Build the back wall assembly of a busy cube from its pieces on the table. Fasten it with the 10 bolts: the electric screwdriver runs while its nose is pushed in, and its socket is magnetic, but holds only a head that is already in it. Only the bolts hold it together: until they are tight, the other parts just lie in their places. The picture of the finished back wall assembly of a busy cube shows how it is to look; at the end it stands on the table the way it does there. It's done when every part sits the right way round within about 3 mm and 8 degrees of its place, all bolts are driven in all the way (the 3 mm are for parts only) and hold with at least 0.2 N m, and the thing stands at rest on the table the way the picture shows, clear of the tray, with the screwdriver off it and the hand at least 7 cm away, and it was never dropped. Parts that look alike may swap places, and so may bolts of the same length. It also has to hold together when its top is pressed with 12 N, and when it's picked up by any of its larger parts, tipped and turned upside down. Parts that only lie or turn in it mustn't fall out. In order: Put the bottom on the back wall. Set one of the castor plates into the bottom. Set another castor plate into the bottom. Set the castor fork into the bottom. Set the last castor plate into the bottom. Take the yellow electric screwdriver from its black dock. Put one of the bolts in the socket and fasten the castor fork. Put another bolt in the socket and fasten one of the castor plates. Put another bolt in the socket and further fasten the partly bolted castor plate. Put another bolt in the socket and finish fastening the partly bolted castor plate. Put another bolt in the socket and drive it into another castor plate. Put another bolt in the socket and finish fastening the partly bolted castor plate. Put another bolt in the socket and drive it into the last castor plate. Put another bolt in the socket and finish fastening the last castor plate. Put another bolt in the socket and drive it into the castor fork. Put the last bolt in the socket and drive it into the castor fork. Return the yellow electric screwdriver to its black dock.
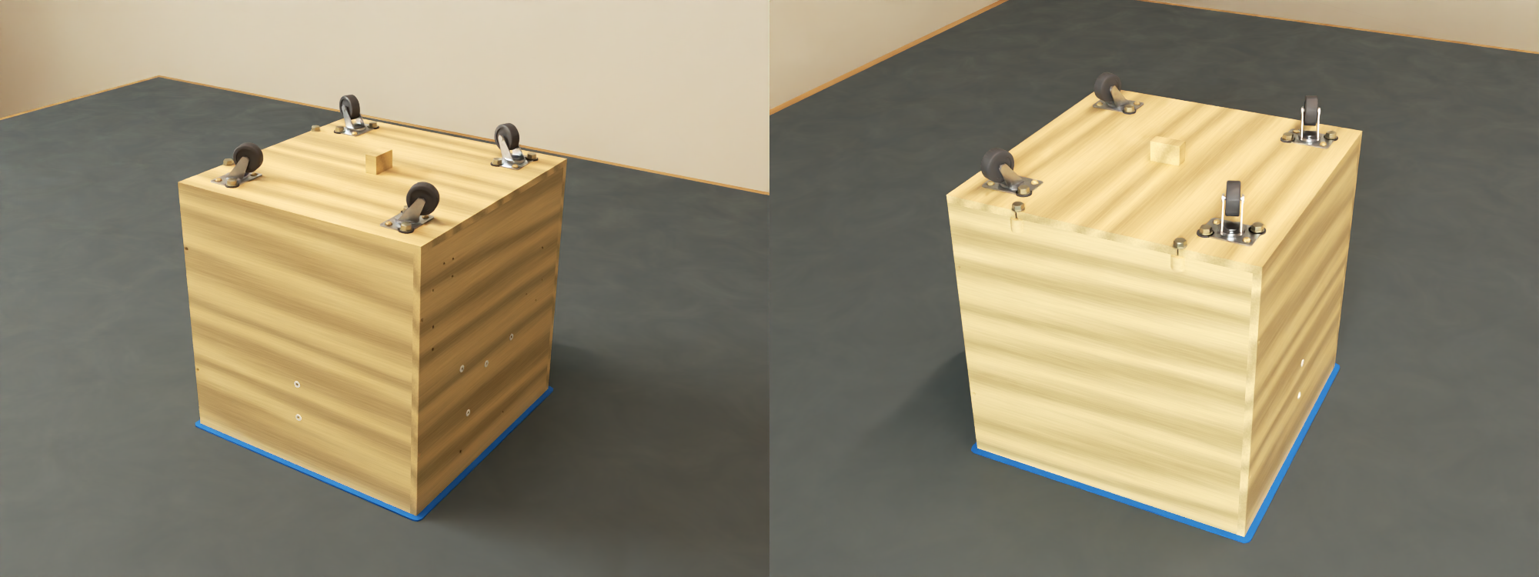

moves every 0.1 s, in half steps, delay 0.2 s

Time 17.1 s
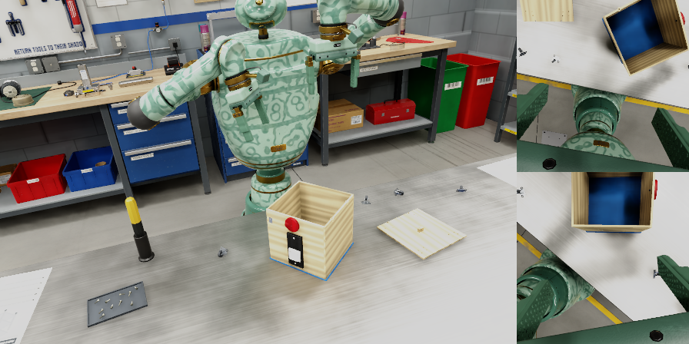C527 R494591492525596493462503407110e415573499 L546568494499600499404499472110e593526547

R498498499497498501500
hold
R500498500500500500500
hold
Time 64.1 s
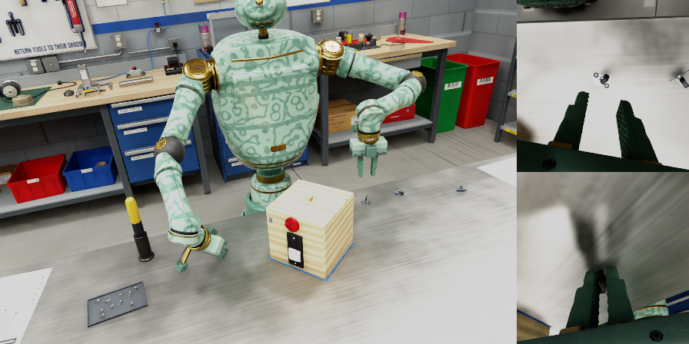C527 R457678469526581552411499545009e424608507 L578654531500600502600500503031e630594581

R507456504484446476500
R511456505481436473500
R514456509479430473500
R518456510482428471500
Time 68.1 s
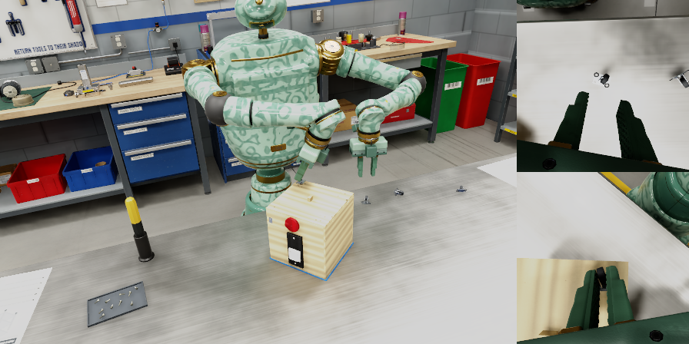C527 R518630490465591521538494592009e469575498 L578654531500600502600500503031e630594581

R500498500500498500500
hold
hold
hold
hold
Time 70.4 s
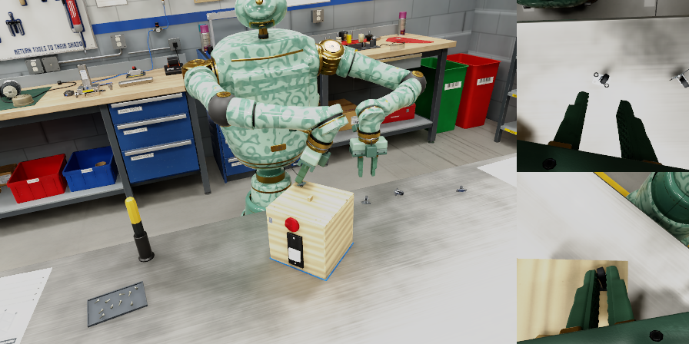C527 R518632490463590523539493592009e471576499 L578654531500600502600500503031e630594581

hold
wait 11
R500500500500500500514
hold
R499500502
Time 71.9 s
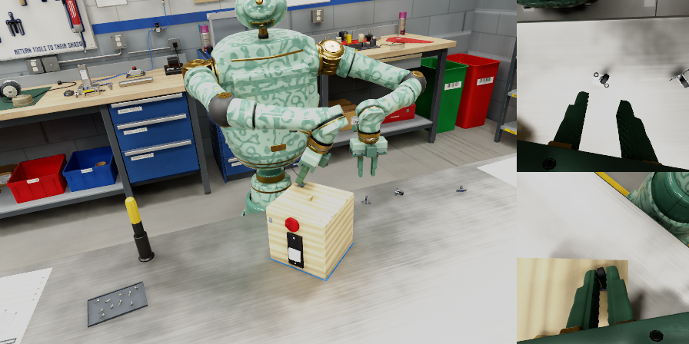C527 R518632490463590523539493592009e471576499 L578654531500600502600500503031e630594581

hold
hold
hold
hold
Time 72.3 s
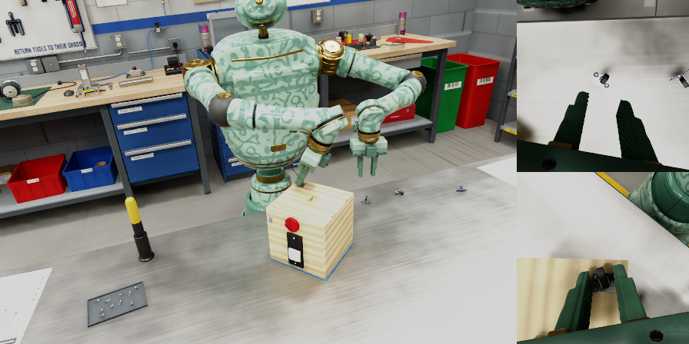C527 R518633490463590523539493592023e471576499 L578654531500600502600500503031e630594581

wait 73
R500496500
R503488499
R497480497500500500506
R483472493499502497500
R464468489495504494506
R440468486492504491500
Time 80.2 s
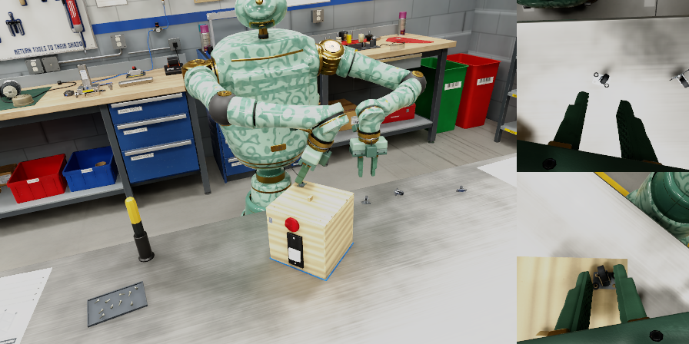C527 R518630490463590523539493592030e471575499 L578654531500600502600500503031e630594581

R422472482490506491509
R410476479491508489500
R405480475491508489507
R401482474491508489500
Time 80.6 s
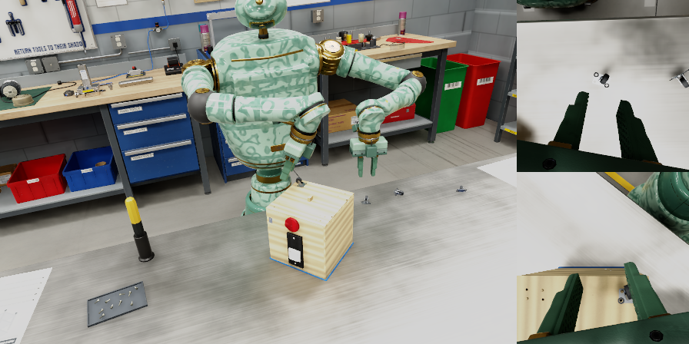C527 R507624487469593519542496591045e455571494 L578654531500600502600500503031e630594581

R403484474491508489508
R403486476491508489500
R405490477491508489500
R401490474491508487500
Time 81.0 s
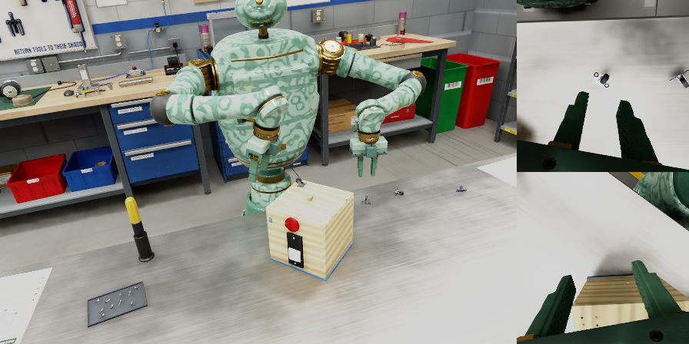C527 R486620481479597513547498588060e430570495 L578654531500600502600500503031e630594581

R402492472493508487500
R403494474493508489500
R407498476491508489500
R405502475491508489500
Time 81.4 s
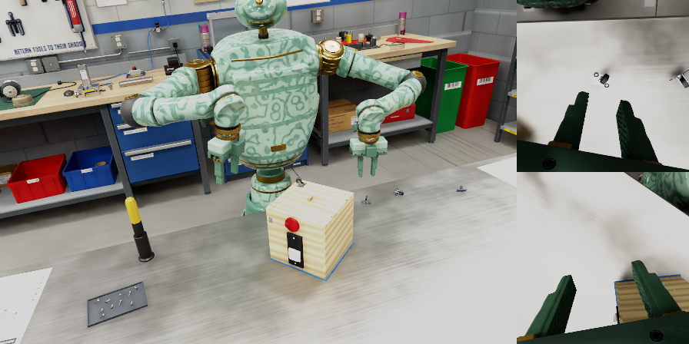C527 R465618476490599507552499585060e407573503 L578654531500600502600500503031e630594581

R405504477493508489500
R410504481494506492500
R427502486495502494500
R449500490
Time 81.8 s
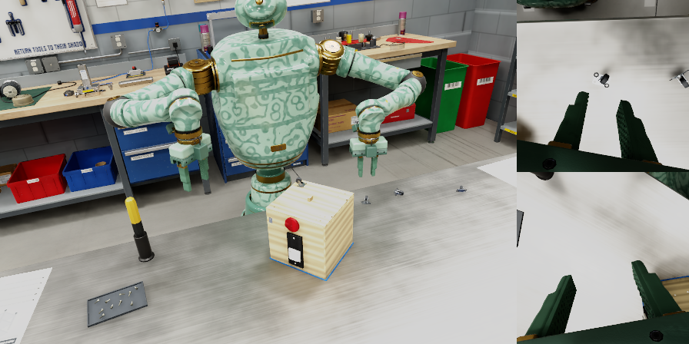C527 R444618471499600501557500582060e390575515 L578654531500600502600500503031e630594581

R470500495500502500500
hold
hold
hold
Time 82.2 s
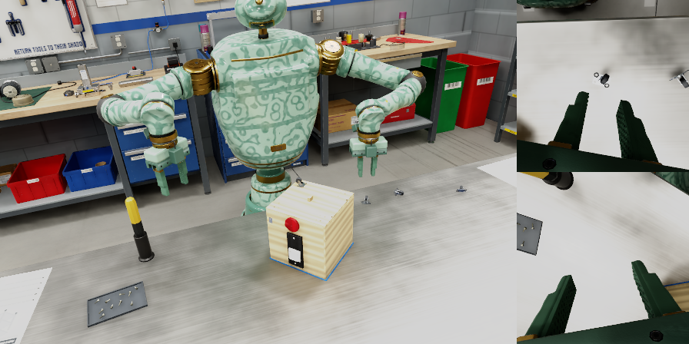C527 R432619468501600500558500581060e384575521 L578654531500600502600500503031e630594581

hold
hold
B501493500
B504480501
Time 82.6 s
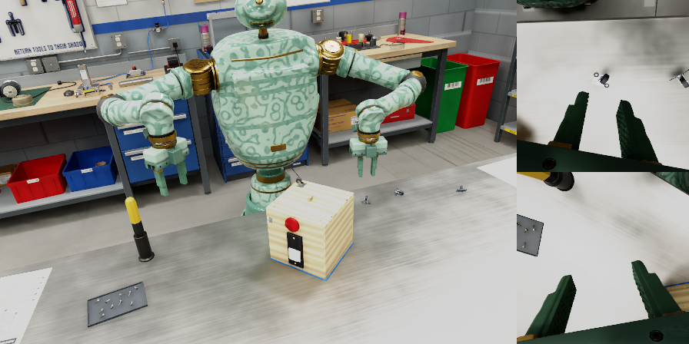C527 R432619468501600500558500581060e384575521 L578654531500600502600500503031e630594581

B506468502
R491504495 B507463503
B507466503
B505478502
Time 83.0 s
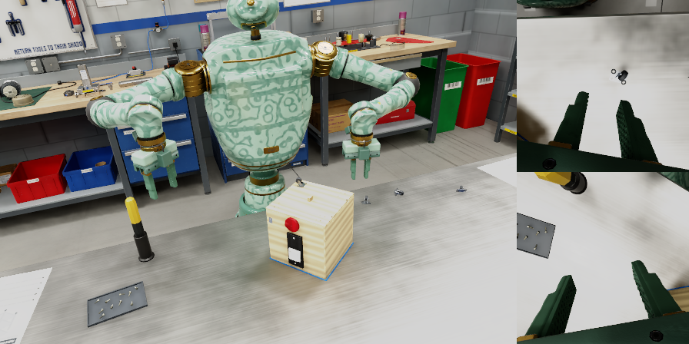C527 R423619464501600500558500581060e377575517 L569654527500600502600500503031e623594578

hold
hold
hold
hold
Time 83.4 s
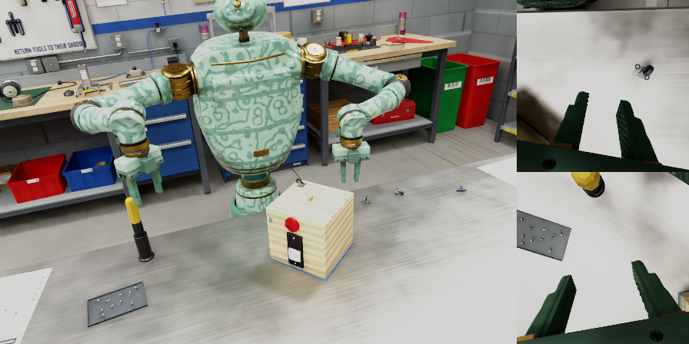C527 R417619460501600500558499582060e369575512 L562654523500600502600500504031e614594574

hold
hold
hold
hold
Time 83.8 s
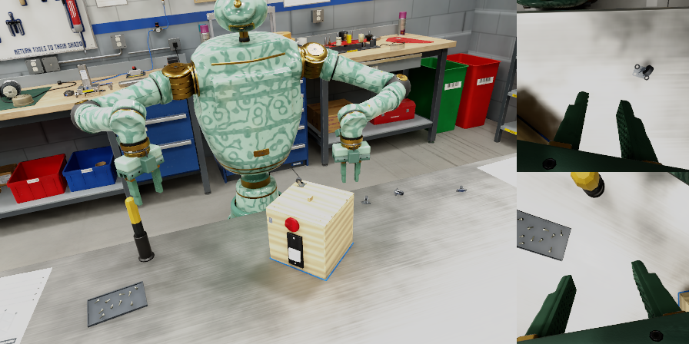C527 R417619460501600500558500582060e369575512 L562654523500600502600500504031e614594574

hold
hold
hold
L502500501500502500495
L511510505500508500500
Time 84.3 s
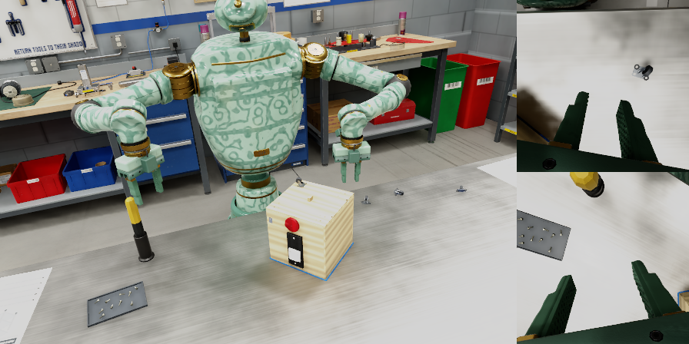C527 R417619460501600500558500582060e369575512 L562654523500600502600500504031e615594574

L522520509500516500500
L537534516500526500500
L549548519500536500500
L552556522500540500500
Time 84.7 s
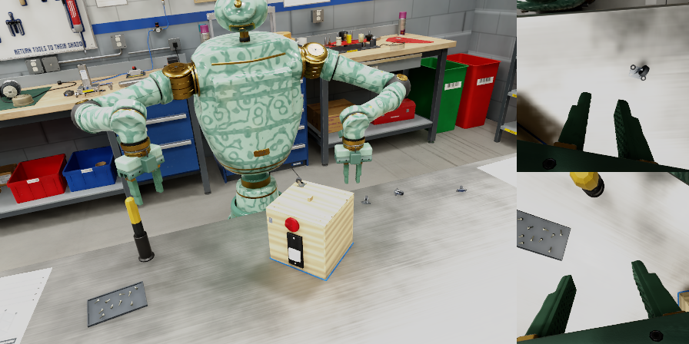C527 R417619460501600500558500582060e369575512 L565656524500600502600500498026e615594577

L549554524499538497503
L536542518499528497500
L524528511500516500496
L511514505
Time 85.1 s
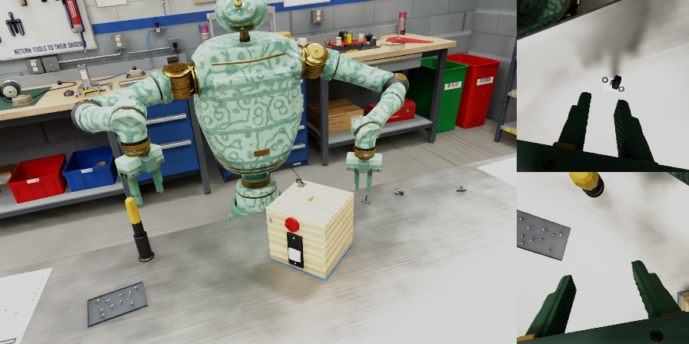C527 R417619460501600500558500582060e369575512 L576668529501600502596500470029e617595585

L504504501500502500500
hold
hold
hold
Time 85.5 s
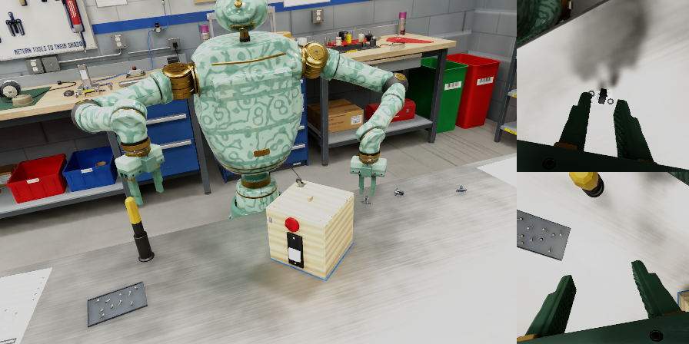C527 R417619460501600500558500582060e369575512 L579672531501600502593500463025e617596587

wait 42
L500502500
L500506500
L497510501
L499514502498500499500
L499518502
L499518502
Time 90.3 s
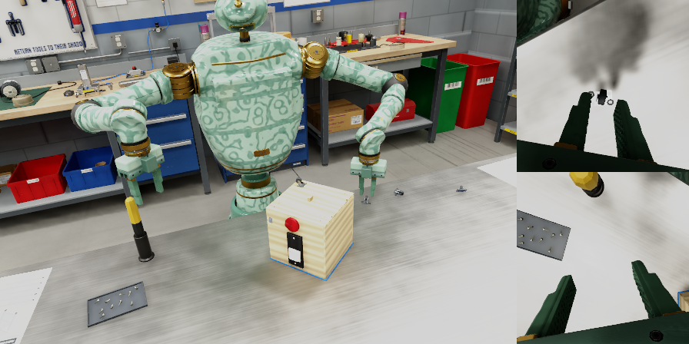C527 R417619460501600500558500582060e369575512 L579673530501600502593500463025e616596587

L500514500
L502512501
L500508500
hold
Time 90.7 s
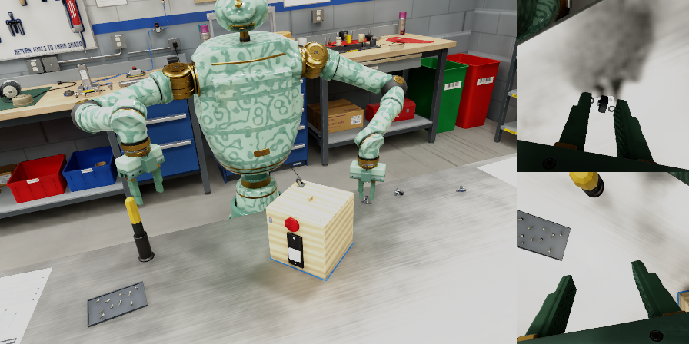C527 R417619460501600500558500582060e369575512 L579677530501600501593499463025e616598587

hold
L499498502500500500475
hold
hold
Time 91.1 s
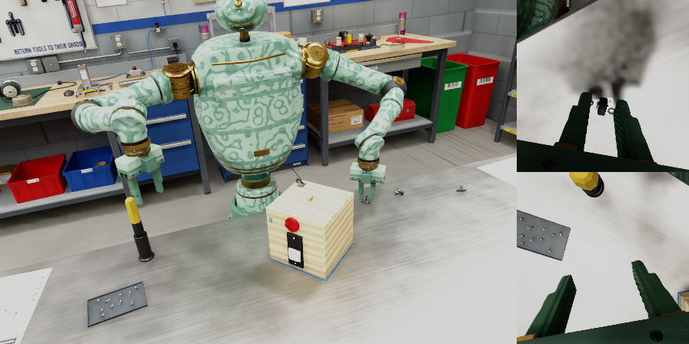C527 R417619460501600500558500582060e369575512 L579678530501600501593499463025e616599587

hold
L500500500
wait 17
R498500499500502500508 L500498500
R493504496500512500500 L500494500
R485508489500524500517 L500484500500494500500
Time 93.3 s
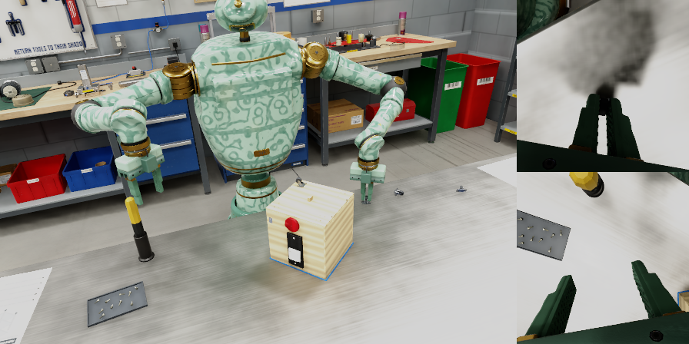C527 R417619460501600500558500582060e369575512 L579678531501600501593499463010e616599587

R473514479500542500500 L497468501500478500500
R465520470500558500508 L496450499500462500500
R461524465500568500500 L493436496500444500500
R459528464499572502511 L490428491502430501500
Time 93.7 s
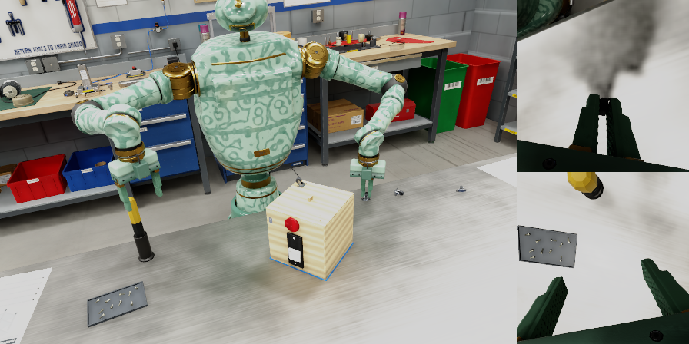C527 R413621457501600500576499565087e369576512 L578673530501600501597499474010e616597587

R457530464497574501500 L485426487502424501500
R459530464498576499507 L480428483502422501500
R461532465498576499500 L475432480500422500500
R461534465499574502500 L472436477500422500500
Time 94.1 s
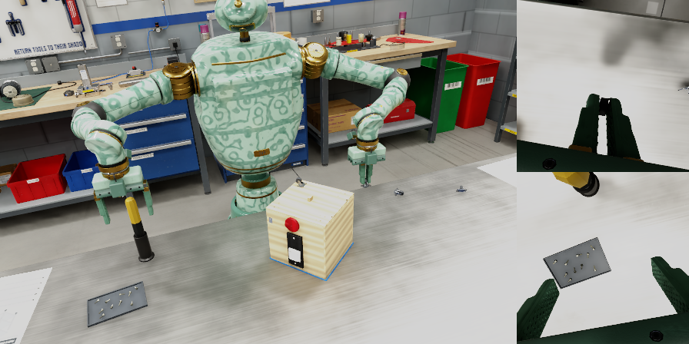C527 R403628450501600499599500516105e369577512 L575658527501600502597499526010e618592586

R463536465499574502500 L467442471502424501500
R464538468497576501500 L462446467502422501500
R463540470497574501500 L457452464502422501500
R463542470498574499500 L454456461500420500500
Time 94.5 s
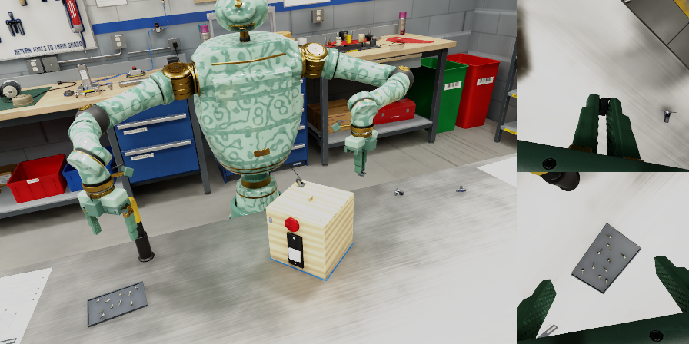C527 R396635443500600500592500461105e372579510 L569644520500600502567499574010e617588578

R466544469500574500500 L450460457500422500500
R466544469499572502500 L447464456500422500500
R465542470497562501500 L447468454500422500500
R465540472497550501500 L445472454500420500500
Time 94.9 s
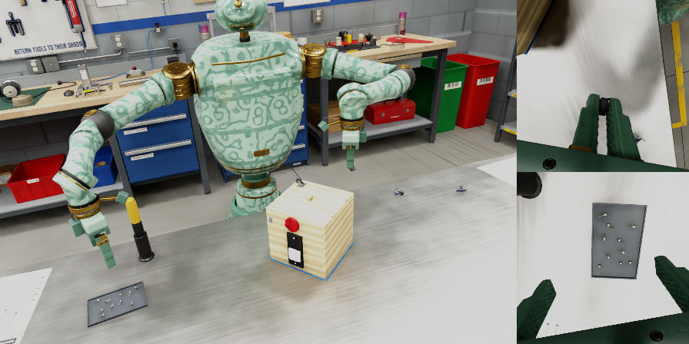C527 R388645437500600500556500417105e376582506 L559635511499600502514498599010e613584563

R473534479497532501500 L443478453500420500500
R484526485499518502500 L442482451500420500500
R492512493 L442484451499422502500
R499502497 L442486451499422502500
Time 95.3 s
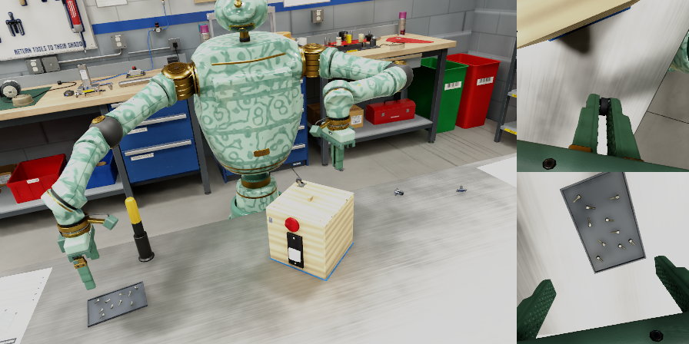C527 R383653432499600500528500404105e383586501 L549630501499600502462497593010e605577548

L443490453500422500500
L444494451500420500500
L442498451498420499500
L442500451498420499500
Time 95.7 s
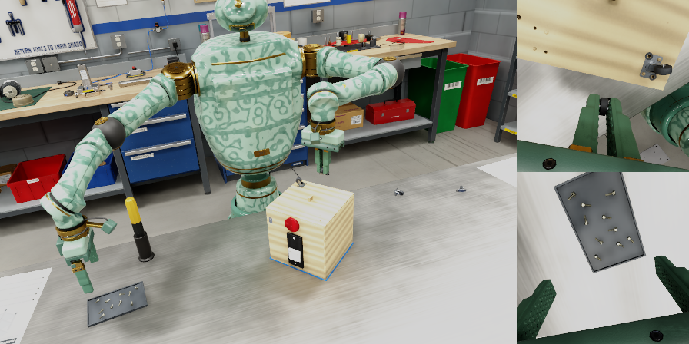C527 R382654431498600500525500403105e385586500 L536627489498600502413497549010e594570536

L444502451498422499500
L442504451500422500500
L440506450499424502500
L441508448497428501500
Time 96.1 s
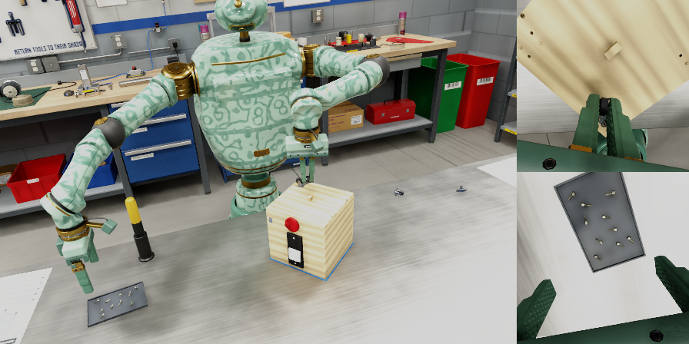C527 R382654431498600500526500403105e385586500 L525628479499600501400499492010e580565527

L441512448498442499500
L440512450498462499500
L450512459497480501500
L467508471497492501500
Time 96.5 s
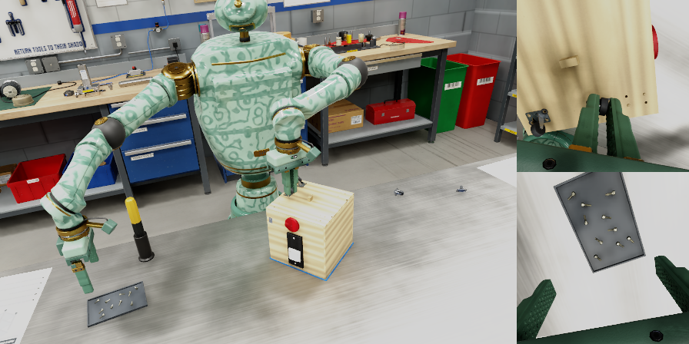C527 R382654431498600500526500403105e385586500 L512630469499600501415500447010e562564520

L485504487
L497502497
hold
hold
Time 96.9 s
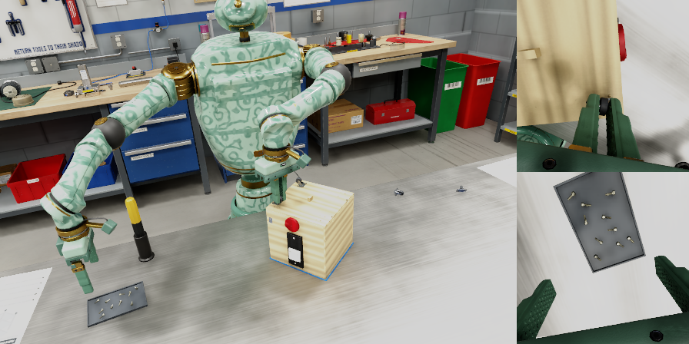C527 R382654431498600500526500403105e385586500 L505631464498600500419499441010e550567518

hold
hold
hold
L499498502
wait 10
L500500500
L502502501
L502504501
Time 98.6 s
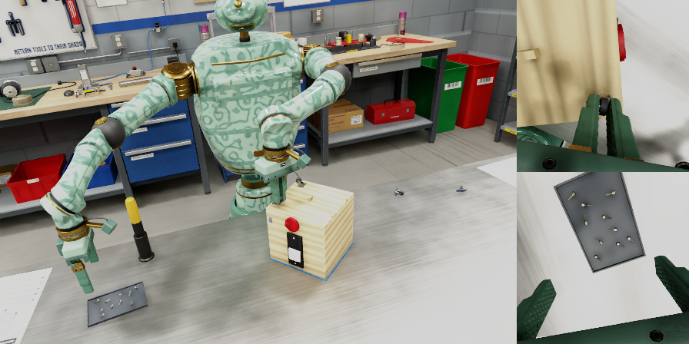C527 R382654431498600500526500403105e385586500 L505631464498600500419499441010e550567518

L501504503
L501504503
L501504503
L499504502
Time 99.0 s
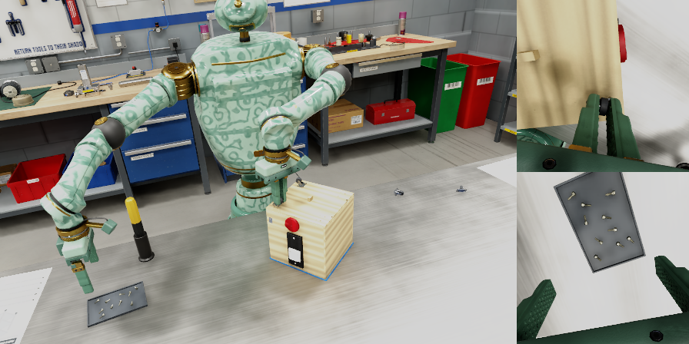C527 R382654431498600500526500403105e385586500 L506632464498600500419499442010e550568518

L499504502
L499504502
hold
L500502500
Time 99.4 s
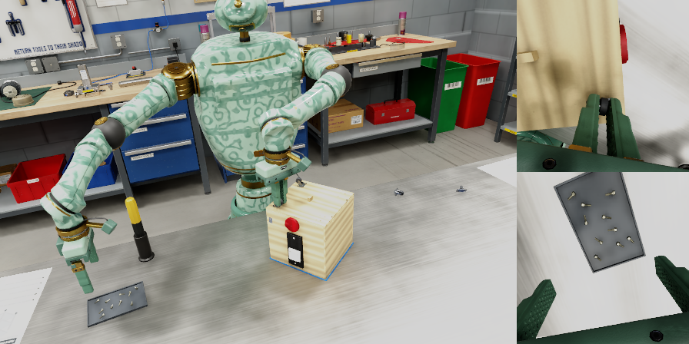C527 R382654431498600500526500403105e385586500 L506633464498600500419499441010e550568518

hold
hold
hold
hold
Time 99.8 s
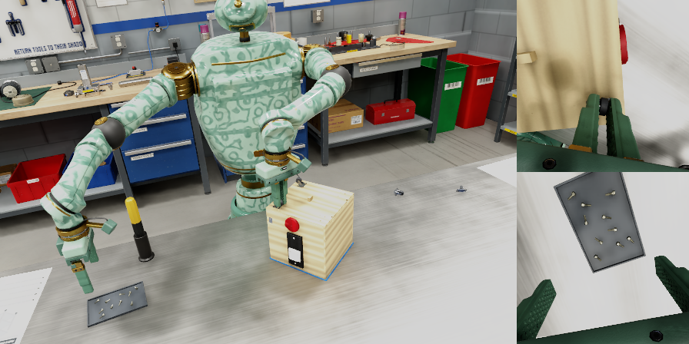C527 R382654431498600500526500403105e385586500 L506634464498600500419499441010e550569518

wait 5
L501498503501498498514
hold
L500498500500500500500
hold
hold
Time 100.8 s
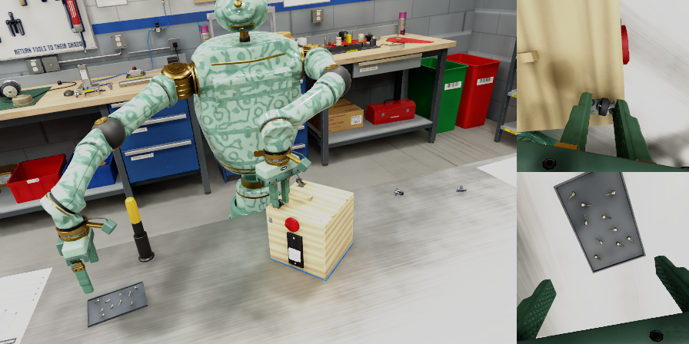C527 R382654431498600500526500403105e385586500 L506634464499600500419500441024e550568518

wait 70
L499494502
L499486502
L508478507
L522472515498500499504
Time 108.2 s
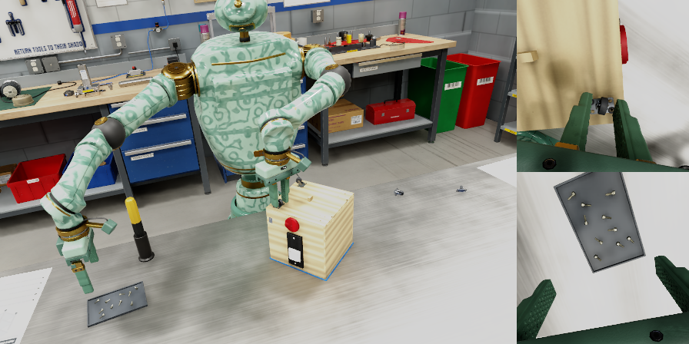C527 R382654431498600500526500403105e385586500 L506633464499600500419499441024e550568518

L542472528500498500500
L562474542500496500500
L576480553500496500500
L585484558
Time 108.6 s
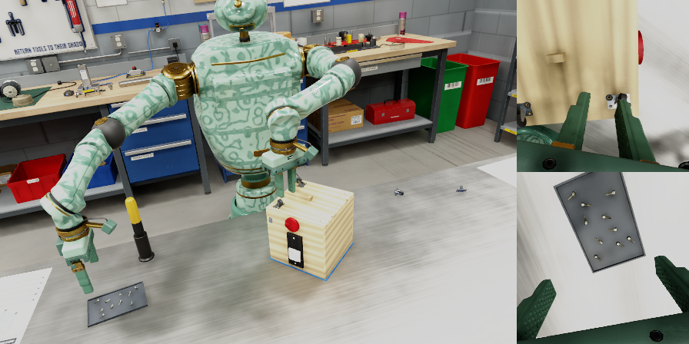C527 R382654431498600500526500403105e385586500 L512627468499600500420499440028e558564519

L586486560503496499500
L586486562503494499500
L587488563
L589490563502496501500
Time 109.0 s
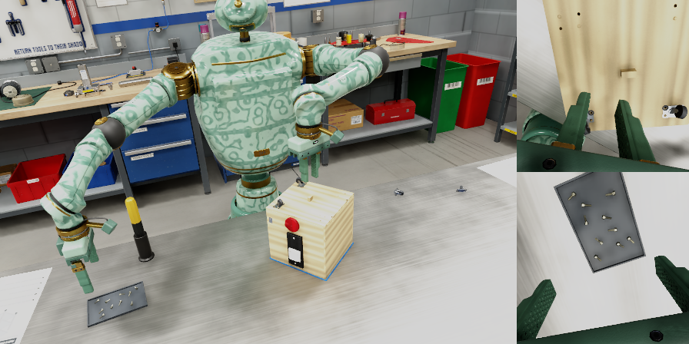C527 R382654431498600500526500403105e385587500 L530624480499600499422499438028e579559527

L591494566503496499500
L589498565503496499504
L587500563503494499500
L590500561
